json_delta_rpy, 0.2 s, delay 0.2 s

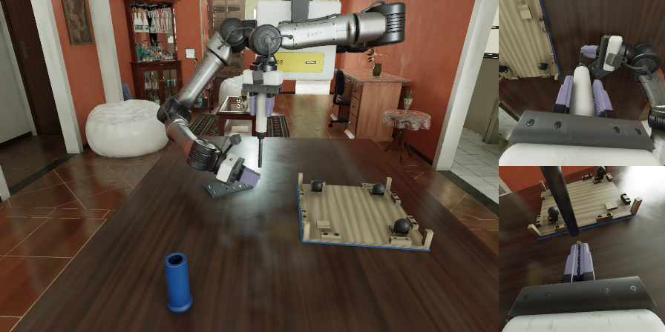R 486 -152 83, 17 92 -36, 98 -18 0, 2. L 489 -135 288, 2 -2 -100, -33 -94 1, 30. Base. Camera 1295 -159 466, -92 -1 -39, -1 100 1

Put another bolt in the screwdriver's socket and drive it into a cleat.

{"right": {"grip": 0.00}, "left": {"position": {"x": 0.0, "y": 0.0, "z": -6.2}, "grip": 0.01}}
